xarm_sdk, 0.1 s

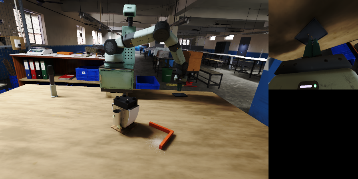R -40 527 54, -25 13 -96, -36 -93 -4, 6. Camera 1076 125 413, -95 1 -32, 0 100 4
arm.set_servo_cartesian([-39.7, 526.9, 54.4, -177.8, 16.1, -20.6])
arm.set_gripper_position(57)

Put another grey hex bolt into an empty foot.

arm.set_servo_cartesian([-4.2, 514.4, 88.6, -174.3, 16.6, -21.3])
arm.set_gripper_position(48)
